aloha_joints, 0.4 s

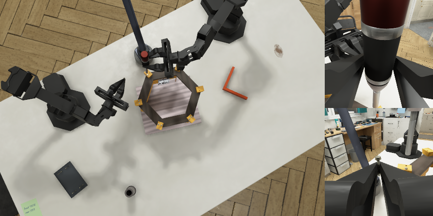R joints 34 -18 135 84 83 62, 151 -166 267, -50 86 -15, 86 50 3, 2. L joints 63 6 84 68 53 103, 155 -57 356, -39 -87 -30, -91 41 -1, 30. Camera 515 -192 1414, -16 10 -98, 50 87 0
[1.108, 0.106, 1.471, 1.186, 0.918, 1.794, 0.45, 0.596, -0.317, 2.351, 1.468, 1.441, 1.089, 0.03]

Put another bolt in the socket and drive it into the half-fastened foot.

[1.108, 0.105, 1.468, 1.185, 0.918, 1.796, 0.38, 0.596, -0.320, 2.351, 1.470, 1.436, 1.090, 0.00]
